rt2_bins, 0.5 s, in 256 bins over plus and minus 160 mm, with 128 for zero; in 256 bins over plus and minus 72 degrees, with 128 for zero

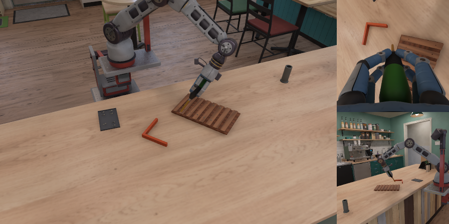R 854 221 161, -7 -52 -85, -79 55 -28, 7, tips 20 -10 145, 18 13 146, -18 13 145, -18 -11 145. Base. Camera 1757 -284 928, -70 28 -66, 38 93 0

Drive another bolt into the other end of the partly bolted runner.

0 107 56 111 108 148 145 255 128 128 128 128 128 128 128 128 128 128 128 128 128 128 128
